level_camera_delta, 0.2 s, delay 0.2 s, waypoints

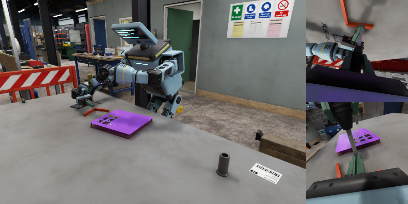R -437 452 1256, 76 25 -60, -62 0 -79, 2. L -429 339 1249, -63 70 32, -45 0 -89, 30. Base. Camera 523, 0 32 95, 100 0 0

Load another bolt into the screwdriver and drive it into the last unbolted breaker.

R501499500500500500508 L501499500500501500470 B500500500
